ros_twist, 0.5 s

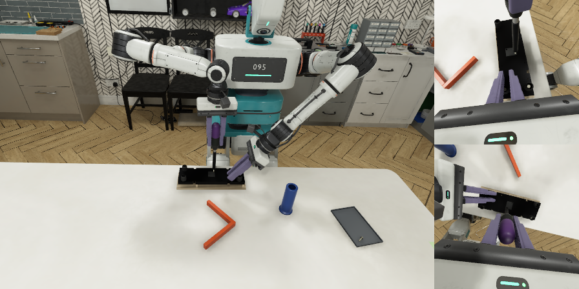R 339 -165 187, 1 -1 -100, 9 -100 1, 31. L 370 -99 53, 1 -61 -79, -100 0 -1, 14. Base. Camera 1098 -203 718, -81 5 -58, 3 100 4

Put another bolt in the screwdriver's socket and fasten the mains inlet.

right_twist: {linear: {x: -0.002, y: 0.000, z: -0.009}, angular: {x: 0.00, y: 0.00, z: 0.00}}
right_gripper: {position: 0.021}
left_twist: {linear: {x: 0.000, y: 0.000, z: 0.000}, angular: {x: 0.00, y: 0.00, z: 0.00}}
left_gripper: {position: 0.014}
cmd_vel: {linear: {x: 0.000, y: 0.000}, angular: {z: 0.000}}
